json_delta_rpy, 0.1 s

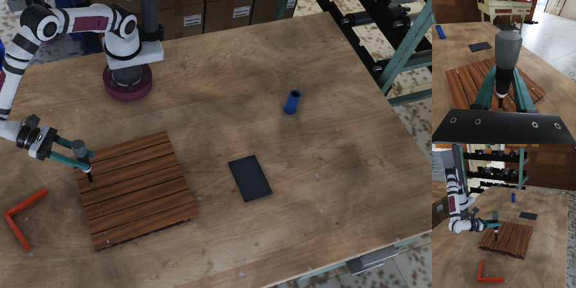R 391 -183 196, 51 80 -31, 85 -53 0, 29. Camera 1003 -117 1210, -47 24 -85, 32 94 8

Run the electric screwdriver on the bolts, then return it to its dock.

{"arm": {"position": {"x": 0.0, "y": 0.0, "z": -3.0}, "grip": 0.00}}
